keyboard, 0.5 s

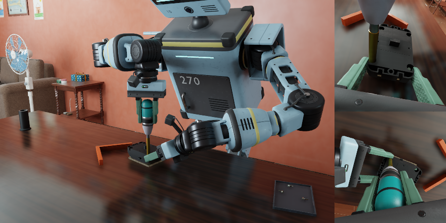R -62 257 914, 0 100 2, -99 0 15, 35. L -34 382 932, -63 50 60, 69 0 72, 75. Base. Camera 414, 0 25 97, 100 1 0

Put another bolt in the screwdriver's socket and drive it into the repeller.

R> f5 x35 L> x10
